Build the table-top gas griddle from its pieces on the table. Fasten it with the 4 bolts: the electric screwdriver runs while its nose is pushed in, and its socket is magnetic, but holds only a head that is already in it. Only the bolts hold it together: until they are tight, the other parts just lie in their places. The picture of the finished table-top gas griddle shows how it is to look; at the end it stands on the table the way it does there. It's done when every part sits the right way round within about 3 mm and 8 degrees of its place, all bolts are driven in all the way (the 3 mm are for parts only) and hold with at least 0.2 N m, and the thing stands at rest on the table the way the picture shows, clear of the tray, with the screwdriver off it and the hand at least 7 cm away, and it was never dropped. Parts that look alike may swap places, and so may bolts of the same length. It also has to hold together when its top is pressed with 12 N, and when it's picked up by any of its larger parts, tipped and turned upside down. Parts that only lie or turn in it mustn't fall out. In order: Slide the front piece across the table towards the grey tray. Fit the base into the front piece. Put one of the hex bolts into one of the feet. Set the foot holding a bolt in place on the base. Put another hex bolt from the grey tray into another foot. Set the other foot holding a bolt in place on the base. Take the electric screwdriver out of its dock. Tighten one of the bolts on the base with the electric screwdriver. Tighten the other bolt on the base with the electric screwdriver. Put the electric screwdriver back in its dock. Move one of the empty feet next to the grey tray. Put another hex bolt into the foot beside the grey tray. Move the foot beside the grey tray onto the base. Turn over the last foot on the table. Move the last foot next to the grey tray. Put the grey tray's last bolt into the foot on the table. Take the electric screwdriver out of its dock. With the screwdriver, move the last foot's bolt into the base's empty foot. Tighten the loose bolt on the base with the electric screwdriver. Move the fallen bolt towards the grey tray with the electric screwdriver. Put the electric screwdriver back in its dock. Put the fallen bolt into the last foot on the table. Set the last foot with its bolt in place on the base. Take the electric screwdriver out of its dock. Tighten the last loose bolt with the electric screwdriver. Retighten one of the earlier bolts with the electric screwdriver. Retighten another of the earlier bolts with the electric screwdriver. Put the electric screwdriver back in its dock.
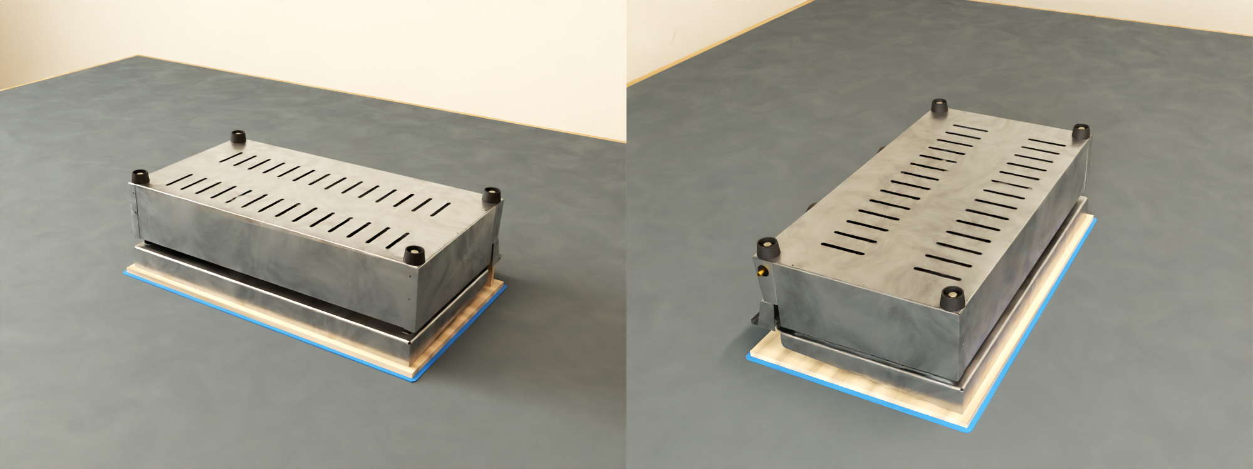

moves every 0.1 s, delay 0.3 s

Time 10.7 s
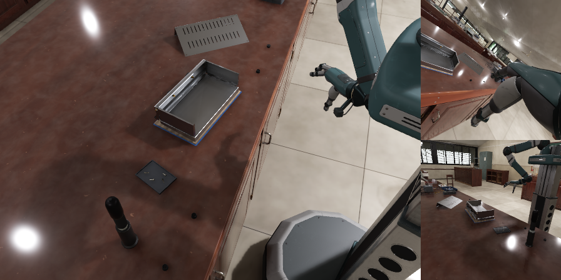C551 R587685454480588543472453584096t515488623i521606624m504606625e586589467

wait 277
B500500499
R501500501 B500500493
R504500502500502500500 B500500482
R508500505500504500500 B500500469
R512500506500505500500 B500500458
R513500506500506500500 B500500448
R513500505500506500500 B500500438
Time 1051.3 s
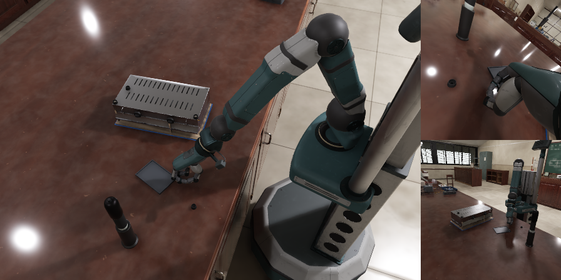C551 R481732397501598480400501500000t518539606i520552608m506544567e569618428

R501501501490512502500
R500501500489512502500
R500501500489512502500
R500503500490511501500
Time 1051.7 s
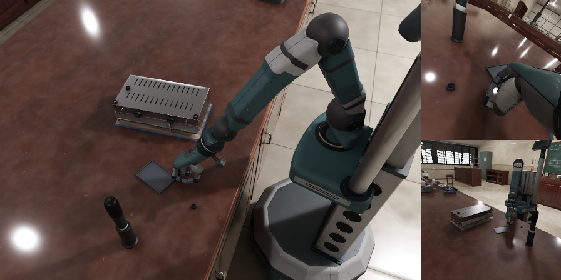C551 R481732397496595470401500512000t518539606i520552608m506544567e570617428

R500505501491509501500
R500507500494506501500
R500509500t501502499
R500508500
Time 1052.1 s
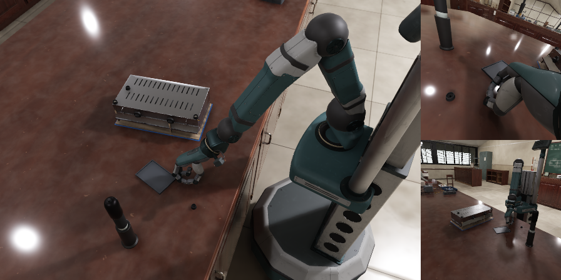C551 R481733397489590458404501527000t518539606i520552608m506544567e569618428

hold
hold
hold
hold
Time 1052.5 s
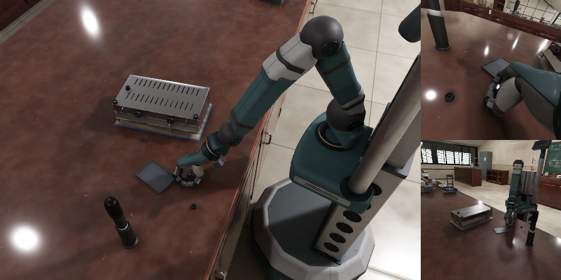C551 R481735397487589456404501529000t519539606i520552608m506544567e567619427

hold
hold
hold
hold
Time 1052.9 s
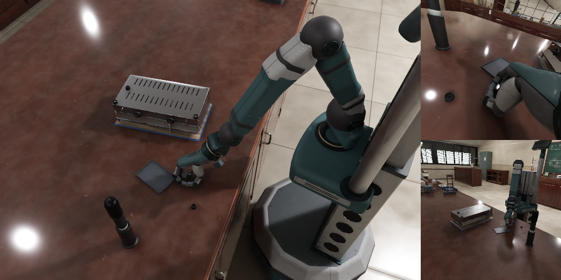C551 R481735397487589456404501529000t519539606i520552608m506544567e567619427

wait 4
R501501500
hold
hold
R500500500t500501499i500499499
Rt500501500i500499500
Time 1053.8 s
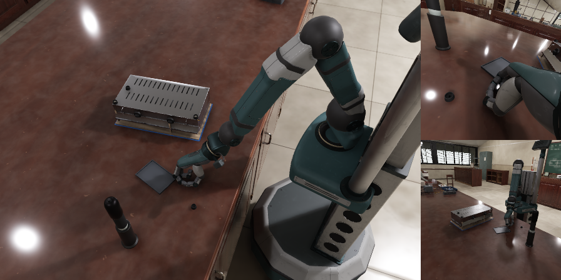C551 R481735397487589456404501529000t519539606i520552607m506544567e567619427

Rt500498500i500502500
Rt500496500i500504500
Rt500491501i499510500m500500502
Rt500495500m500500504
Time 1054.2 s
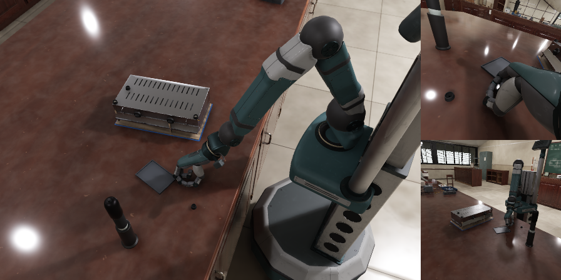C551 R481735397487589456404501529000t519539606i520552608m506544567e567619427

Rt499497500m500500505
Rt499500500i499502500m500500505
hold
Rm500500502
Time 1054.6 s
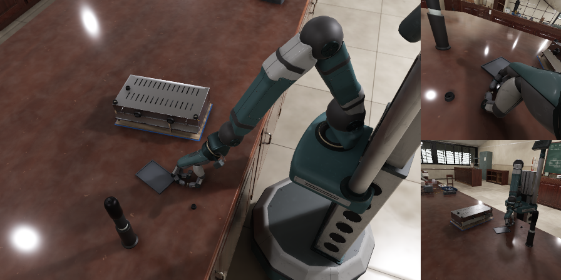C551 R481735397487589456404501529006t518532606i519562608m506543570e567619427

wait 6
R500498501
R501494503500501500500
R503489507499502500500
R505487512499503500500
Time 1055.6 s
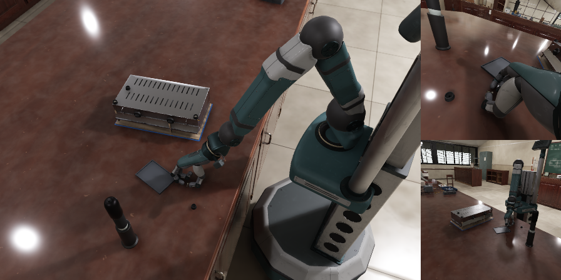C551 R481735397487589456404501529006t518532606i518562608m506543574e567619427

R505488514499504501500
R504490513499503500500
R503493509500502500500
R501497504500501500500
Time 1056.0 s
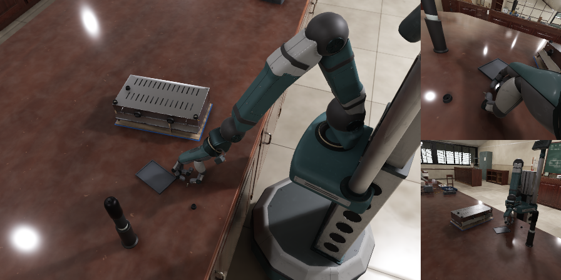C551 R483730401485588455406501533006t518532606i518562608m506543574e572616430

R500499502
hold
hold
R500500500
